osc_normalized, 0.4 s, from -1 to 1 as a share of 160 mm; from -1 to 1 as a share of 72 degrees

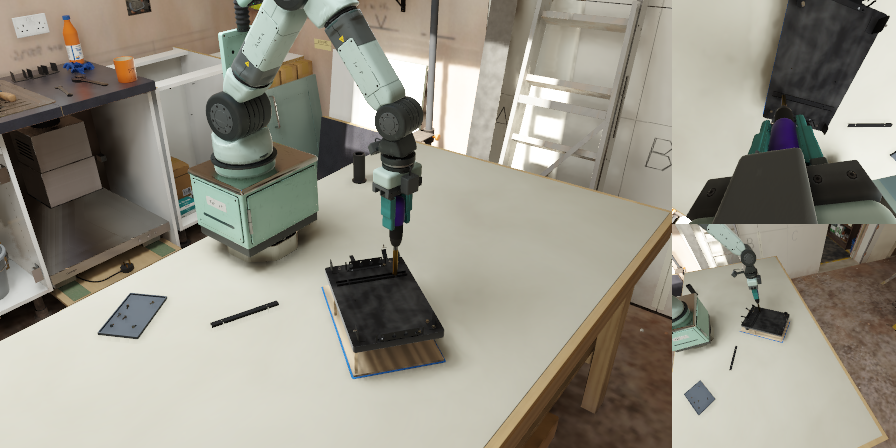R 434 10 222, 0 0 -100, -17 -99 0, 34. Camera 1074 -875 838, -59 64 -50, 75 66 -3

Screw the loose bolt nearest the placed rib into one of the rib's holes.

[0.001, 0.000, -0.012, 0.000, 0.000, 0.000, 0.49]
